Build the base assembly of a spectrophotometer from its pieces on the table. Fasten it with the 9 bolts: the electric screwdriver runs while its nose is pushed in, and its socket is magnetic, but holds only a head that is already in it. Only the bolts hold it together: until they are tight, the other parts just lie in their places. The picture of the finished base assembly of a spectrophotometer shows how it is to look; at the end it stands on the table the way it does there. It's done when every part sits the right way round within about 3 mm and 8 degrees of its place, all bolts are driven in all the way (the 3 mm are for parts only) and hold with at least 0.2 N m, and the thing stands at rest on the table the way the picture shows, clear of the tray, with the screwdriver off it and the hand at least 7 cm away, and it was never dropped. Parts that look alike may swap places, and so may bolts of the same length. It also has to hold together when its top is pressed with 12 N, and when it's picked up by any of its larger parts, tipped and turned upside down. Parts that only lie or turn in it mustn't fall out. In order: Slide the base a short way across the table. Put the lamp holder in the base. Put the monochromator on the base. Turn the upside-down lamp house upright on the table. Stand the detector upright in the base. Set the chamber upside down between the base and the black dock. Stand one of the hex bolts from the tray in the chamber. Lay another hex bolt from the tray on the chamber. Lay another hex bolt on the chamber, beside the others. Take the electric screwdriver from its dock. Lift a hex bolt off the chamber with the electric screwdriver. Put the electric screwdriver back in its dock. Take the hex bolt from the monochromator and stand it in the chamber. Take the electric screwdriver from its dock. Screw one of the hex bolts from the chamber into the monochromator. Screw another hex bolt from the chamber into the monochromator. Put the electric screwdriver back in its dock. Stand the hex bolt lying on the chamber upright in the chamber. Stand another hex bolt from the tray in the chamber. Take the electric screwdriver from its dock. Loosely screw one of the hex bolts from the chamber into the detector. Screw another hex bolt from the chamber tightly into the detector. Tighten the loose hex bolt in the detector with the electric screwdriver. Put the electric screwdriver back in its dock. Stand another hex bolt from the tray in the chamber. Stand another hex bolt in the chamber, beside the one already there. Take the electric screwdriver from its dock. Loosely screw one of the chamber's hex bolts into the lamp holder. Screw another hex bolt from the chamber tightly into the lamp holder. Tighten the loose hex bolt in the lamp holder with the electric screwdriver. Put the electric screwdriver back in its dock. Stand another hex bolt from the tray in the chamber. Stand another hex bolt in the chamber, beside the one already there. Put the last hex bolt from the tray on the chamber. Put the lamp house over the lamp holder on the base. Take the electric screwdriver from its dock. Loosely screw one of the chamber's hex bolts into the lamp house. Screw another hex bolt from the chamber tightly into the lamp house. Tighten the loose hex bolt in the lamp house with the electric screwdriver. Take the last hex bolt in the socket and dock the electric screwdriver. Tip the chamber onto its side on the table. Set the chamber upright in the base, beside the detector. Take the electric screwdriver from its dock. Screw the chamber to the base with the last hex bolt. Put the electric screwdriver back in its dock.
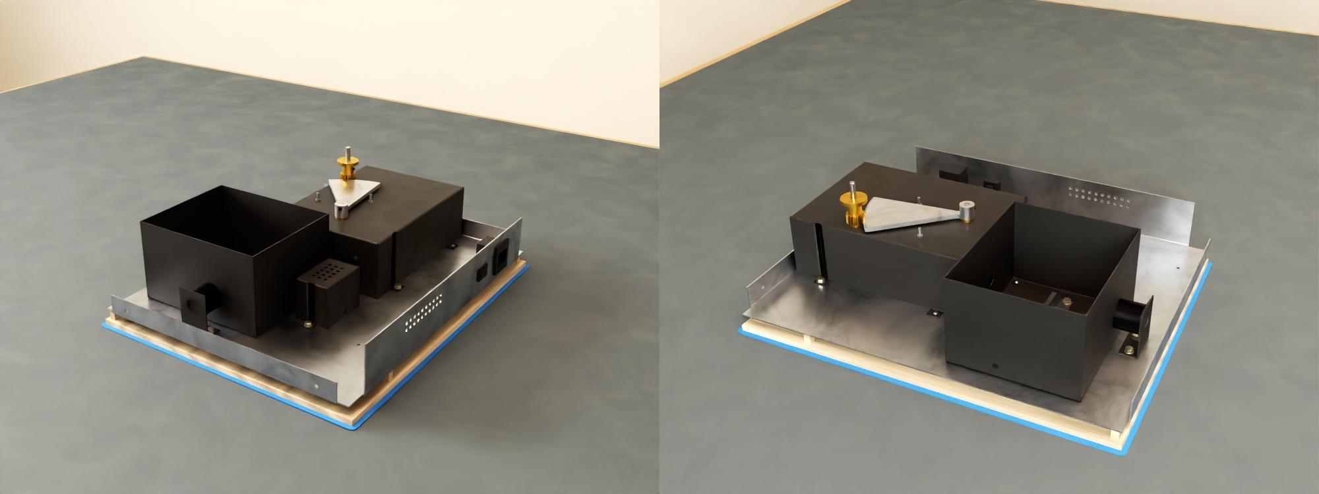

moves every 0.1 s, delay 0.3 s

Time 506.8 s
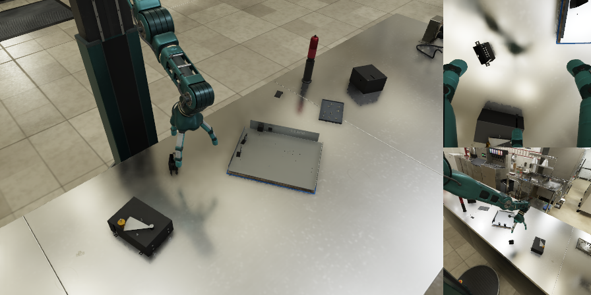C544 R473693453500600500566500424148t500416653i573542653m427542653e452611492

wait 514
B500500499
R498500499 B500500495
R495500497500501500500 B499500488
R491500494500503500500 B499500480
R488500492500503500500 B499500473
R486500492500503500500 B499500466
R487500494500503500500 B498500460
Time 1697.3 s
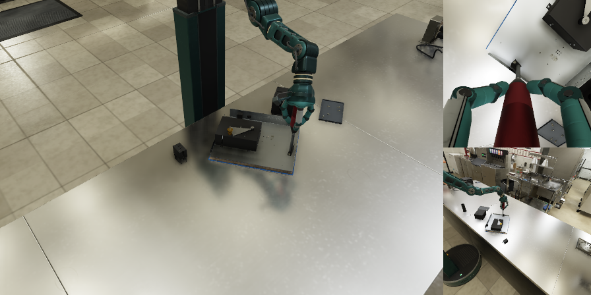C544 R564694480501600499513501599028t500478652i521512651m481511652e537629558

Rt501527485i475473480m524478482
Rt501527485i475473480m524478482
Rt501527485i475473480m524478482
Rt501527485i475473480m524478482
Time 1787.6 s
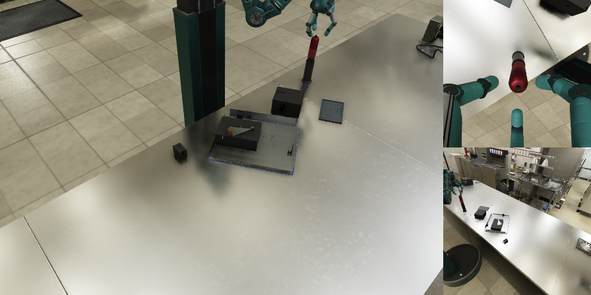C544 R604668607500600500410500543060t500462652i533519652m467519653e540654617

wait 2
Rt500498501i501501501m498501501
Rt500488503i510506503m489506503
Rt500472504i524514504m475514503
Rt500464501i534519500m466519500
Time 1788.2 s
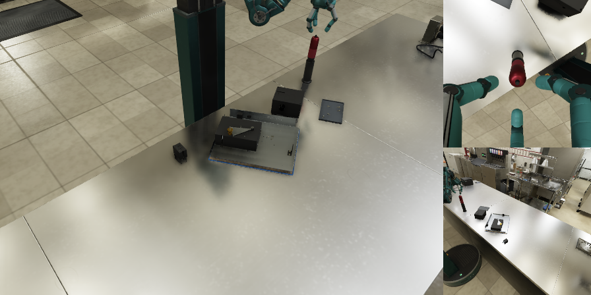C544 R604666607499600500410499543060t500462652i533519652m467519653e541654617

Rt500466497i530517497m470517497
Rt500480496
Rt500490497
Rt500497499
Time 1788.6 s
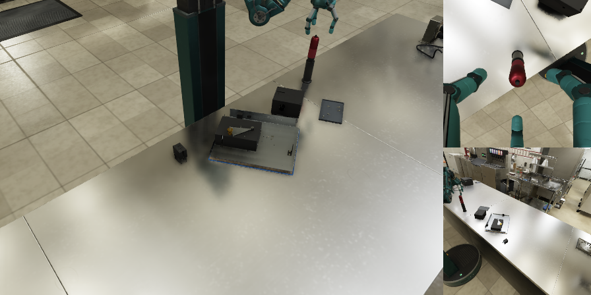C544 R604666607499600500410499543122t500430656i560535656m440535656e541654617

hold
hold
hold
Rt500501500
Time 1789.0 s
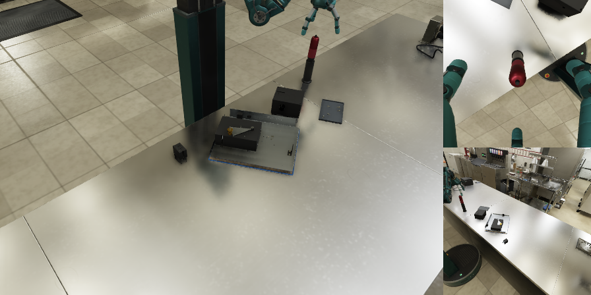C544 R604666607499600500410499543148t500415652i572542653m428542653e541654617

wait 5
R501501498t500504500i497498500m502499500
R505504492501503500500t500505500i496498500m504498500
R509508484501506500500t500508500i493496500m506496500
R513513475501509501500t500511500i491495500m510495500
R516519468501511501500t500510500i490494500m509495500
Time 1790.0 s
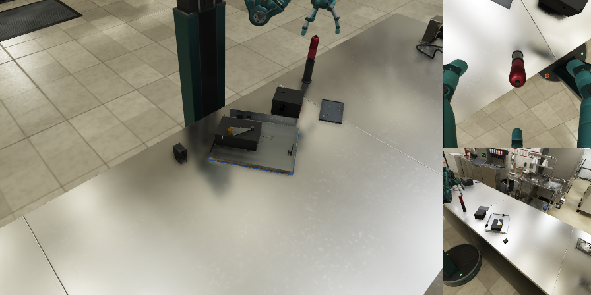C544 R604666607499600500410499543147t500418653i571541653m429541653e541654616

R517525465501512500500t500507500i490495500m509495500
R515529465501512500500t500505500i490494500m509495500
R511533465500512500500t500505500i490494500m509495500
R508536467499512500500t500506500i490494500m509495500
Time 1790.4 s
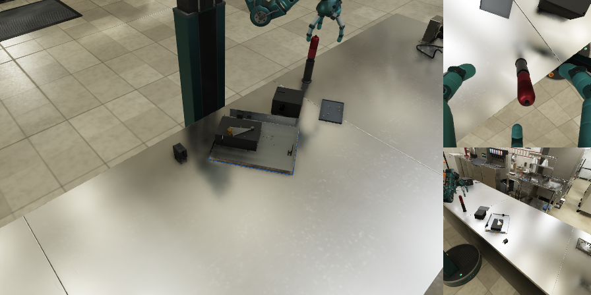C544 R610673595498600503417497556123t500430653i560535653m439535653e543653612

R506539469498511499500t500507500i490494500m509495500
R506540470498511499500t500508500i490494500m509495500
R505540471498511499500t500508500i490494498m510494500
R504539470498510499500t500508499i490494492m510494497
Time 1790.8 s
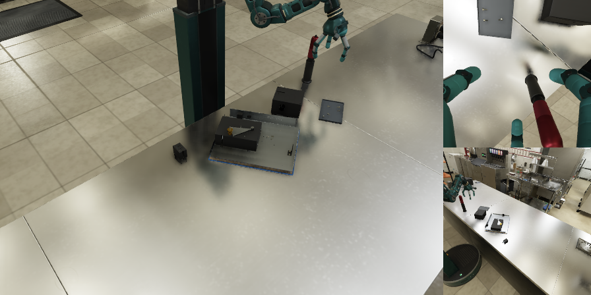C544 R614688581497600504428496570101t500437653i548528653m449529653e543652607

R503540470498510499500t500508500i490494488m510494492
R503540471498510499500t500509500i489494486m510494487
R503539472498510499500t500512495i490494491m510494487
R502535475498508498500t500512491i491495495m510494491
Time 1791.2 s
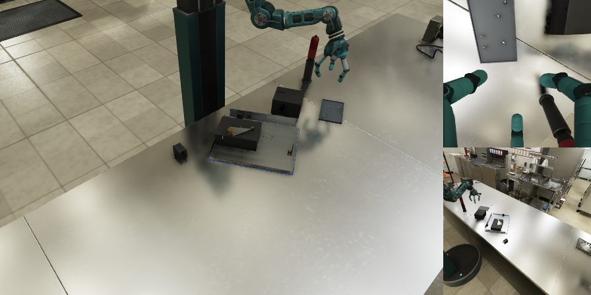C544 R616705568498600502440497580076t500447652i535520648m461522651e545651603

R501527481499506498500t500511487i492495498m510494495
R501518488499505499500t500511488i490494499m509495498
R501508494t500510493i495497500m510494500
Rt500508497i496498500m504498500
